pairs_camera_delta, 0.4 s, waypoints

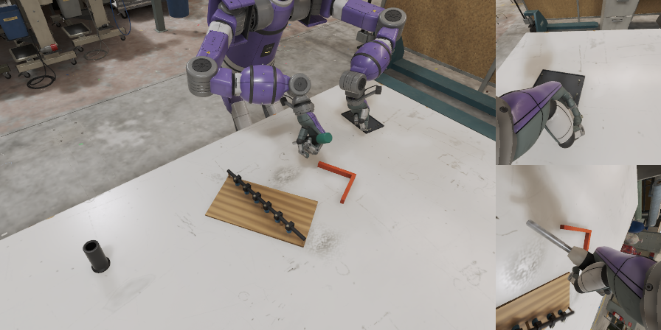R 173 -21 1065, -34 94 -9, 89 35 29, 0, tips 35 64 103, 20 37 68, 5 37 68, -10 34 62. L 439 -125 1295, 14 96 25, -42 29 -86, 0, tips 18 -41 106, 19 -53 107, 7 -45 63, -10 -43 56. Base. Camera 1596, 1 -72 -69

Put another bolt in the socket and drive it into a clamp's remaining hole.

R: position x=+74 y=-7 z=+39 rotation rx=+11.5 ry=-3.7 rz=-12.3 thumb thumb_x=-1 thumb_y=+1 thumb_z=-1 index index_x=+2 index_y=+8 index_z=-13 middle middle_x=+0 middle_y=+8 middle_z=-8 ring ring_x=+0 ring_y=+9 ring_z=-9 | L: position x=-59 y=-1 z=-4 rotation rx=-7.8 ry=+10.7 rz=+3.6 thumb thumb_x=+1 thumb_y=-4 thumb_z=-2 index index_x=+1 index_y=+4 index_z=-2 middle middle_x=+0 middle_y=+0 middle_z=+1 ring ring_x=+0 ring_y=+0 ring_z=+0 | base forward=+0 left=+0 turn_left=+0.0
